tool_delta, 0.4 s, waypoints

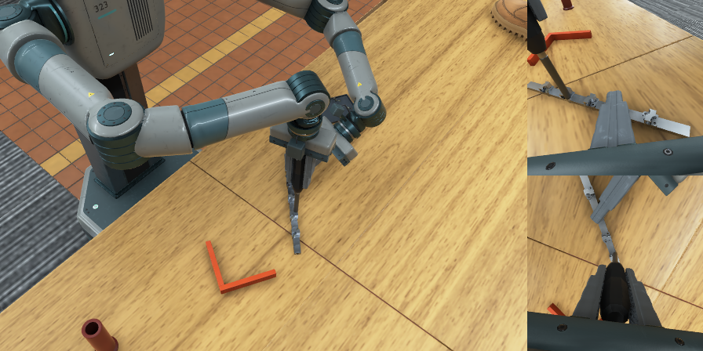R 84 866 659, 1 100 1, 90 0 -43, 28. L 79 983 754, -74 52 -43, -50 0 87, 0. Base. Camera 1020, 0 79 61, 100 0 0

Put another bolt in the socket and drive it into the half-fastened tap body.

R500500504500500500491 L493501504500499499500 B500500500
